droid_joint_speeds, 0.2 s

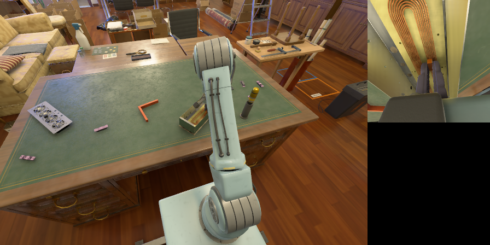R joints 4 43 -19 100 9 47 9, 569 -156 797, 0 0 -100, -82 -57 0, 7. Torso joints 430. Base. Camera 14 161 1413, 62 -20 -76, -30 -95 0

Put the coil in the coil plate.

[-0.01, 0.00, 0.00, 0.02, 0.01, -0.03, 0.01, 1.00, 0.000, 0.000, 0.000, 0.00]
